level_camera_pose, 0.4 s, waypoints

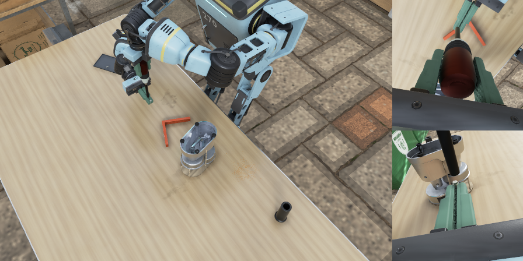R -188 1123 901, 59 20 -79, -80 0 -60, 2. L -190 937 897, 0 100 0, 63 0 78, 37. Base. Camera 1327, 0 83 56, 100 0 0
R453781475559520421420500440002 L452734474500600500563500578037 B500500500

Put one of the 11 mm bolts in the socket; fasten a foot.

R453780475559519421420500440000 L452734474500600500563500578027
